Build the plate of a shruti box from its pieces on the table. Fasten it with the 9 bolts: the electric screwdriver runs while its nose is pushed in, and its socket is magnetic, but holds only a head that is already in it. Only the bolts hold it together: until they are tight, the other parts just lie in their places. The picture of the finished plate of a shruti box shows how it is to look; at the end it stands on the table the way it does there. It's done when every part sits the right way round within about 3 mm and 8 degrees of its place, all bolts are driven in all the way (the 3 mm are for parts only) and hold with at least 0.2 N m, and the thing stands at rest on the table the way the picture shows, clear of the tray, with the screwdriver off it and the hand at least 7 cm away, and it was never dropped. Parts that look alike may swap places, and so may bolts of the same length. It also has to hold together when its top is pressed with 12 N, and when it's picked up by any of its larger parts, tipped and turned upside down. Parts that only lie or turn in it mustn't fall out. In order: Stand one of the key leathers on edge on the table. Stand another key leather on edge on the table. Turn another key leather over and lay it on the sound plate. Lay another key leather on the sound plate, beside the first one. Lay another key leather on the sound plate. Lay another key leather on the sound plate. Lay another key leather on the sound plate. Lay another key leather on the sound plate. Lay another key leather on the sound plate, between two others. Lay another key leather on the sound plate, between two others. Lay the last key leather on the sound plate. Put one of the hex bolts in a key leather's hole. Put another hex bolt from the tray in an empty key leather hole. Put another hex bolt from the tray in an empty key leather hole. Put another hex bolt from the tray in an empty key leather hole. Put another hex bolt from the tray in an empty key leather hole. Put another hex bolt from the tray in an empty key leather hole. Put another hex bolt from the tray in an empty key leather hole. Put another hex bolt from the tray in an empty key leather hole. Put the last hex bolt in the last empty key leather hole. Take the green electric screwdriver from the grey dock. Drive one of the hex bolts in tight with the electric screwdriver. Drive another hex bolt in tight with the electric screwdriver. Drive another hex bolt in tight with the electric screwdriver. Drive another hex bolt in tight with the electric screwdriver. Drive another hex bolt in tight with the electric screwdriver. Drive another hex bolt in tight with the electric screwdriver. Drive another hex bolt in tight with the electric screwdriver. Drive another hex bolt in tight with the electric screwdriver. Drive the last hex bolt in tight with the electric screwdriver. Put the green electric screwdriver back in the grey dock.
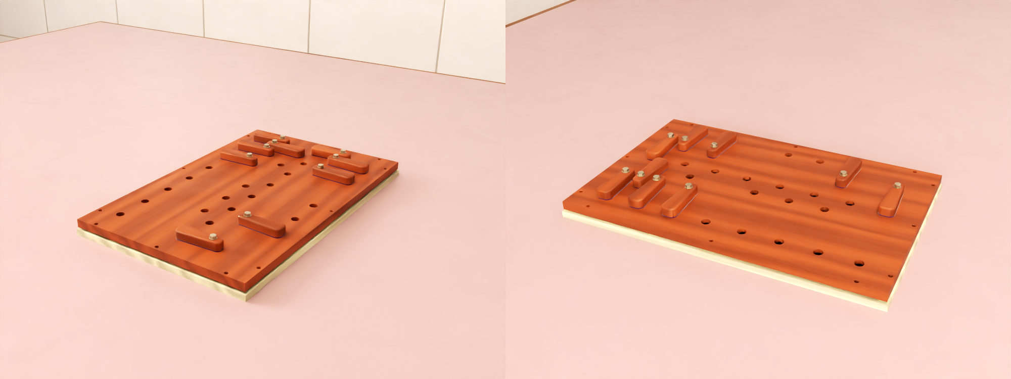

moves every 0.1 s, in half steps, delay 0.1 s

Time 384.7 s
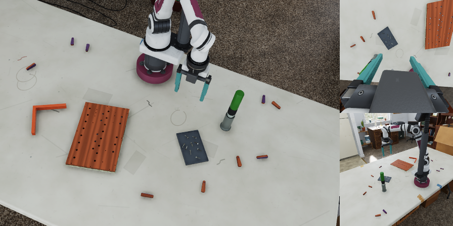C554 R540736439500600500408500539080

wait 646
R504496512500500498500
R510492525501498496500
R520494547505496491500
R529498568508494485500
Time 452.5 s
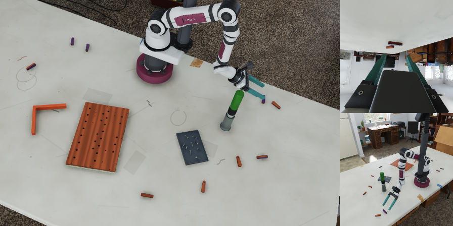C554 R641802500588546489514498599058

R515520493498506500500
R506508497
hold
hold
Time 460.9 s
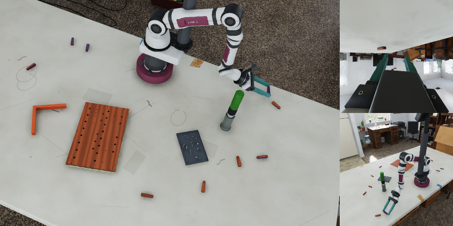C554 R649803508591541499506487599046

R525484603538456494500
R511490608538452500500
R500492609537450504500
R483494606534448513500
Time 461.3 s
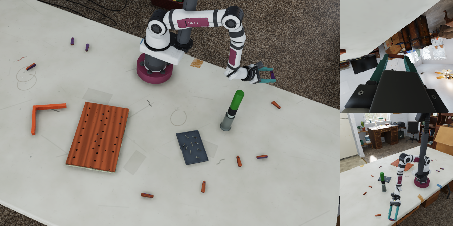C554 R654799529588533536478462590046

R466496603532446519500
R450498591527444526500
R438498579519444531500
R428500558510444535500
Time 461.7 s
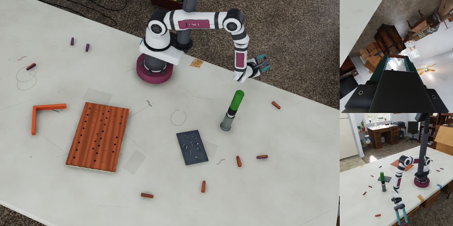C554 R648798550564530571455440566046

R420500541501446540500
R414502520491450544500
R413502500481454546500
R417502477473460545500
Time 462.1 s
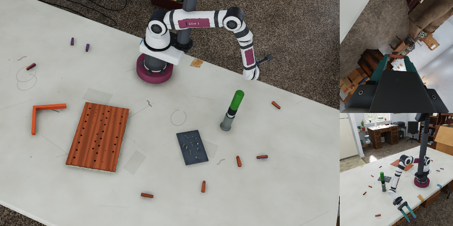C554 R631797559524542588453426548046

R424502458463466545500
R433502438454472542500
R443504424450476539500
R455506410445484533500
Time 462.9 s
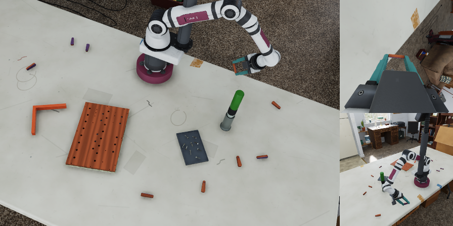C554 R608799530467583545473446580046

R504516390442502516500
R509522395443504511500
R511528405447504509500
R512532425458502505500
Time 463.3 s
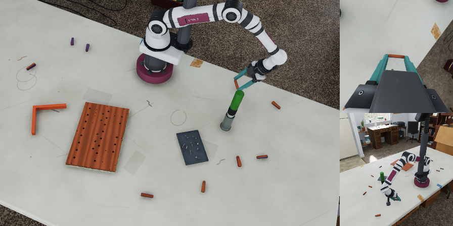C554 R609803508458590510479479595046

R510534450470500503500
R506530473484500503500
R504524489
R502518498498500500500
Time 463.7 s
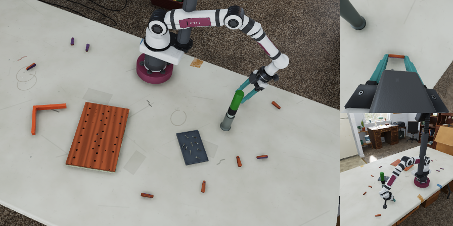C554 R611809497454589491480500598046

R502512500498500500515
R500506500500500500507
R500502500
hold
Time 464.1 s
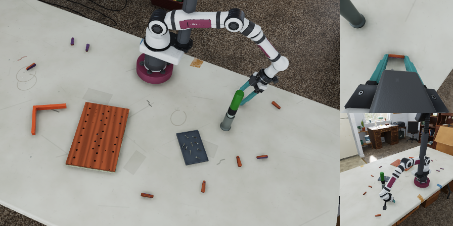C554 R611812496454588490480500598051

hold
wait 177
R498500502
R491490506500498502500
R478478512501498506500
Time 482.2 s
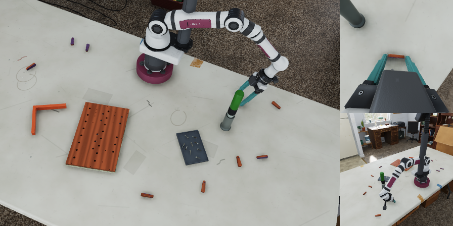C554 R611812497454588491480500598053

R461470521504496510500
R443468525504494513500
R423464525507494517500
R410458521507496521500
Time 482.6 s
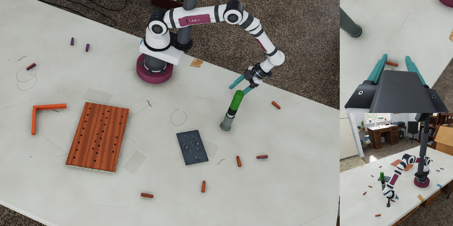C554 R601805501449585491477497597053

R405456512509498521500
R401456504511500520500
R400456496515504520500
R399456490517506519505
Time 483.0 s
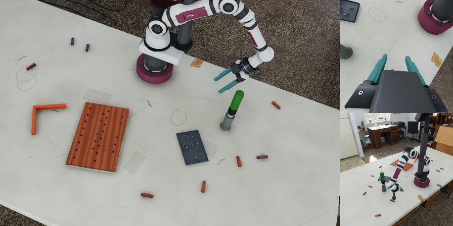C554 R581796503438579496476487596053

R398458486519508519500
R398460484521510517500
R396462487523512515500
R397464488526514512500
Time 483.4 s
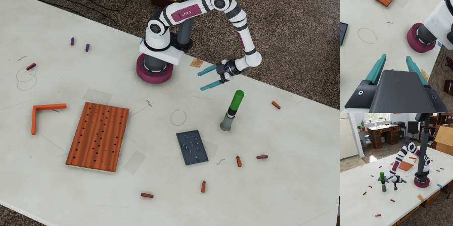C554 R560788500431571511485471594058

R397466490530516507500
R395468493531518505500
R396470497534522498500
R397472503538526494500
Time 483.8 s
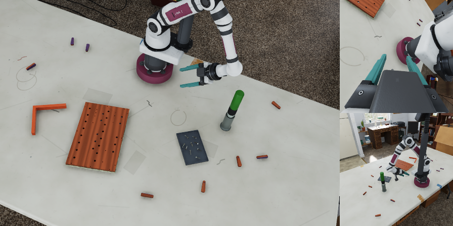C554 R538781498432564534497451587058

R400474510540530487500
R403476516539532479500
R408480521538534472500
R413484524535536466500
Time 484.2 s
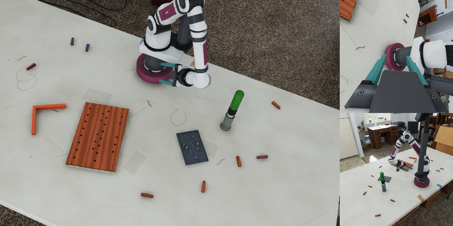C554 R518775500452558565507428569058

R421488527530536461500
R430490528523536456500
R436494529515536453500
R438498528508536450500
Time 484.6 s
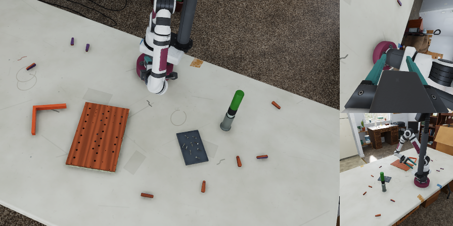C554 R502773506490552585498415553058

R442502530500536449500
R444504531494536450500
R443508538488534451500
R442512540480534453500
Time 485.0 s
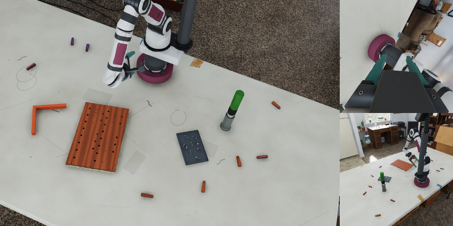C554 R492773512528549582484418555058

R442516544473534456500
R443520546467534461500
R440526552462534466500
R437532559457532471500
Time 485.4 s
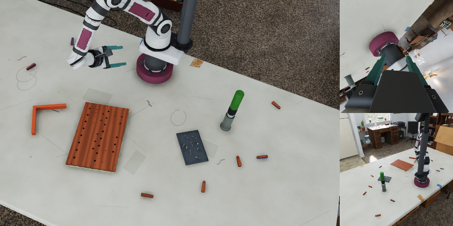C554 R479777522567547557477441577058

R437536563456528479500
R438540565457526487500
R438544567459524495500
R438548569462520502500
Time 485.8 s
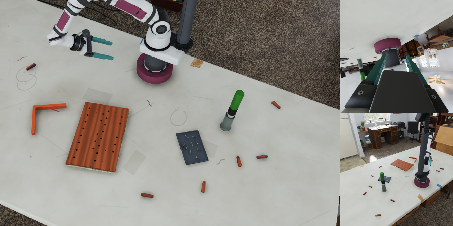C554 R466785535584549524489471595058

R439552571469516509500
R435554571474514514500
R431552572479512518500
R430550568485510521500
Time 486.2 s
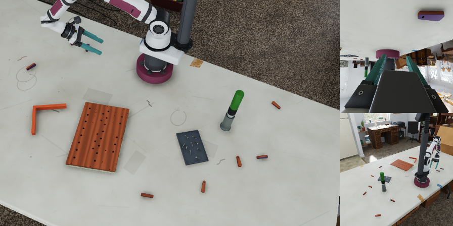C554 R453796549583556501503493600058

R433544560494508523500
R435536551498508523500
R448526539501506518500
R462518527502502514500
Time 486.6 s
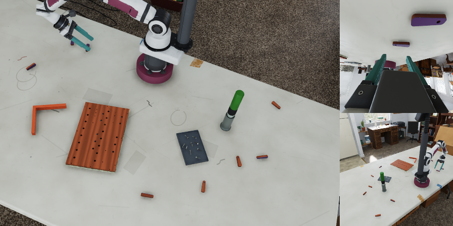C554 R441804559575566493510499599058

R480510513
R493504505501500504500
hold
hold
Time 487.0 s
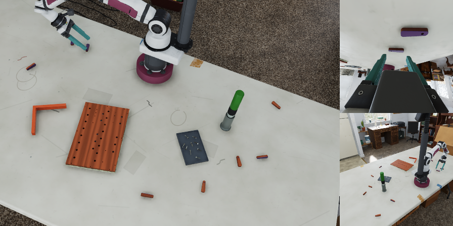C554 R436806563571570493511499599058

R498500500
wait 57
R500502500
R500508498
R499516496
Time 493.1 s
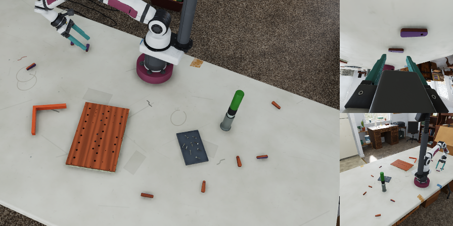C554 R436806563571570493511499599058

R499518496
R500518498
R500516500
R500512500
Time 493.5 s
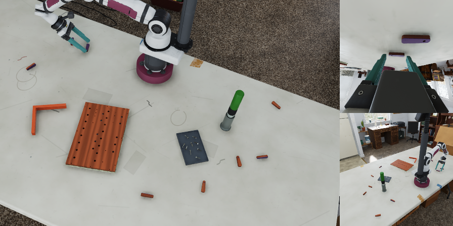C554 R435810562571570493511499599058

R500508500
R500506500
hold
R500502500500500500460
R500502500500500500460
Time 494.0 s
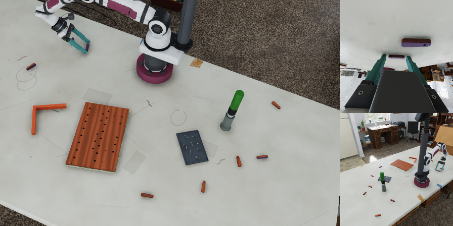C554 R435811562571570493511499599058

R500502500500500502460
R500502500500500502460
R500502500500500500490
R500502500500500500490
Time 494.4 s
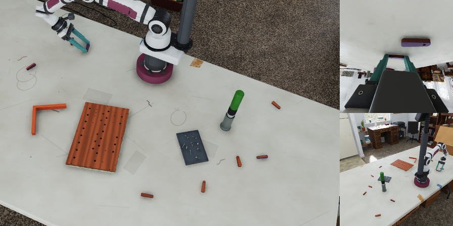C554 R435811562570571493511499599046

R500502500500500500490
hold
hold
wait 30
R500496500
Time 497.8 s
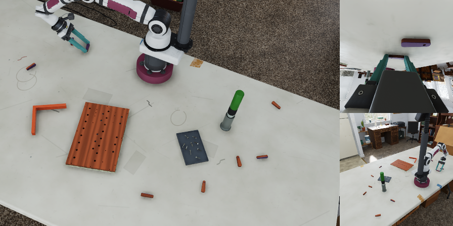C554 R435811562571570493511499599046

R500480498
R497464492509504505500
R491450485524510508500
R488450476538518512500
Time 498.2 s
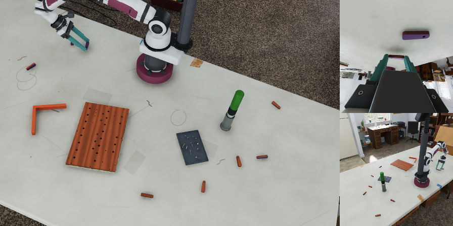C554 R435806561569573495513495599046

R487462468548524519500
R484478464550526522500
R484486462551528524500
R484492462549530528500
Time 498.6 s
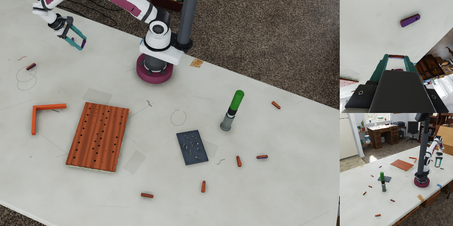C554 R432799555558581511532465588046

R484496462548530531500
R484498464544530531500
R484498464542530534500
R484498464542530536500
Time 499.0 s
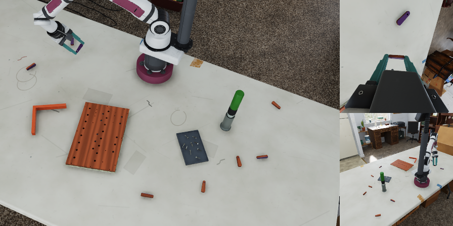C554 R429798547543585529558449563046

R486500462540530536500
R486500462539530538500
R486502462537530541500
R488504461535530543500
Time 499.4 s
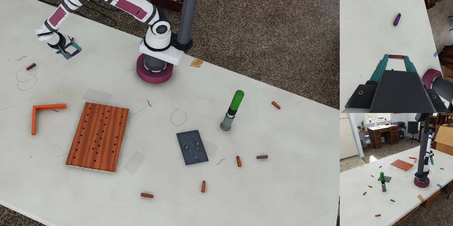C554 R426798540530585544580452537046

R488508461534530547500
R486514462532528549500
R486522464530526548500
R489532467525522542500
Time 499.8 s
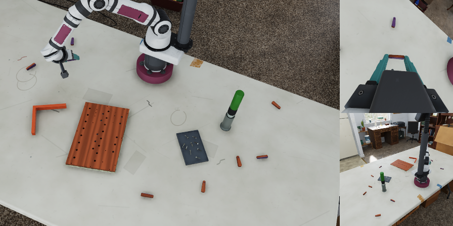C554 R423800530512577563598481506046

R492542477517516532500
R496542487509508519500
R499532494504504510500
R500522498
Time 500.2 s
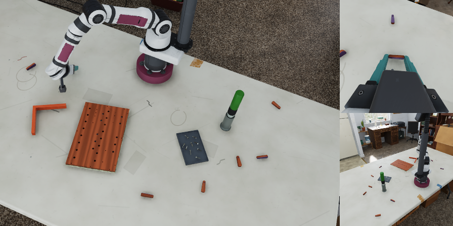C554 R422808526504571571600500495046

R500514500498500500500
R500508500498500498514
R500504500500500500507
R500502500
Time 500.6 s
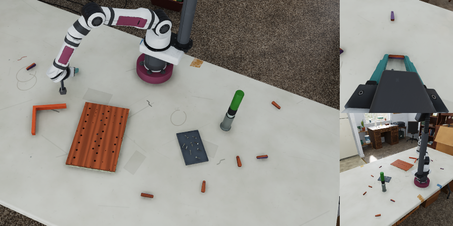C554 R422811526504571570600501494046

hold
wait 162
R500494502
R501480504498502500500
R498468514498512502500
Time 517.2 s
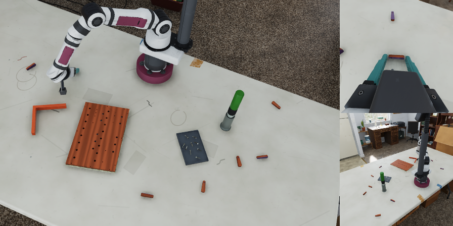C554 R422811526503571571600501494053

R494464535501532506500
R491468554501548506505
R491476568501558506500
R494484572501564506500
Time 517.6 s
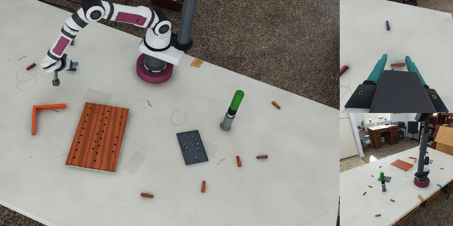C554 R421804532515572568597504474053

R492490572499564506500
R492494572497564507500
R492496572495564507500
R494498572495564507500
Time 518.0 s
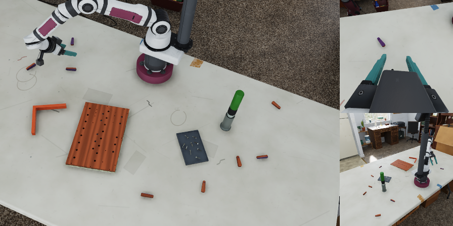C554 R419801545538573556578506438058

R495498572493562507500
R497504569491560508500
R497510565491556508500
R497518555493546507500
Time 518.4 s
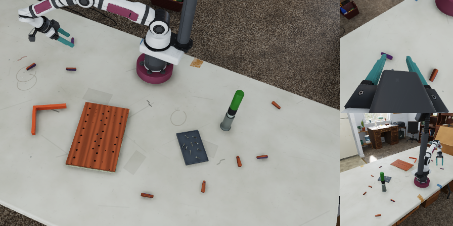C554 R418801562556579525535504407058

R498524537495530505500
R499522518498514502500
R499512506500504500500
hold
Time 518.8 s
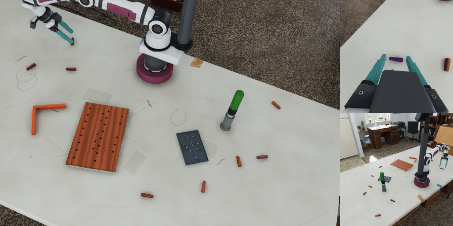C554 R417805569558581507512501401058

hold
hold
hold
hold
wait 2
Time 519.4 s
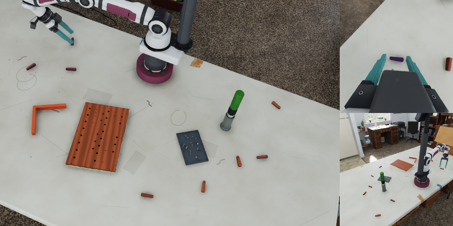C554 R417806570558581507511501401058

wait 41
R500502500
R500508500
R500516498
R500518498
R500518498500502500500
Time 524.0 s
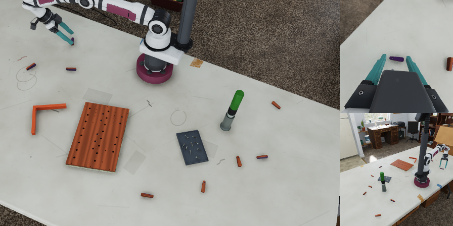C554 R417807570558581507511501401058

R500516498
R500514500
R500510500
R500506500
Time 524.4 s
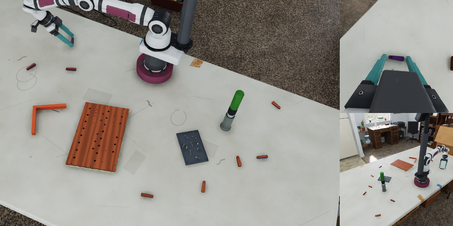C554 R417811569558581507510501401058

hold
R500502500500500500460
R500502500500500500460
R500502500500500502460
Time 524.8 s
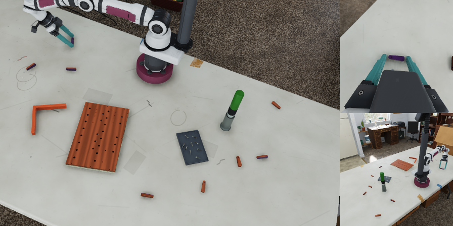C554 R417811569558581507510501401056

R500502500500500502490
R500502500500500500490
R500502502500500500490
hold
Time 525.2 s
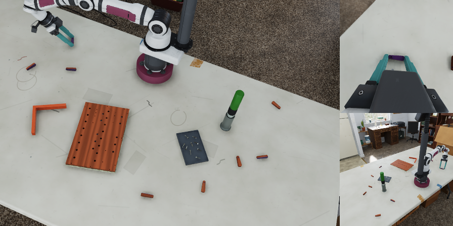C554 R417811569558581506510501401046

hold
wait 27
R500498500
R500486500500498500500
R502472500494496503500
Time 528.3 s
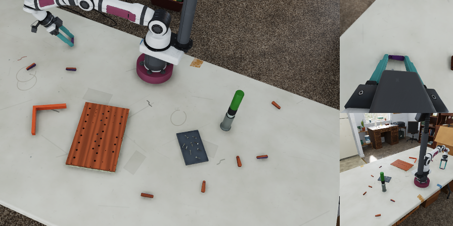C554 R417811569558581506510500401046

R503462495484492513500
R506460489471490523500
R508468487463486532500
R508480485460482539500
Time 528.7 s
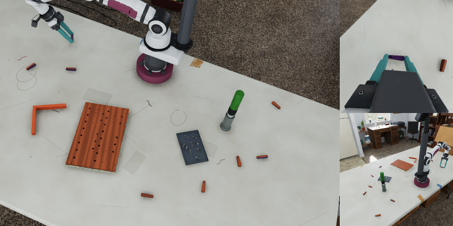C554 R418804568550587500516491402046

R508488485458480541500
R510492486460478543500
R510494486463478545500
R508496485465480546500
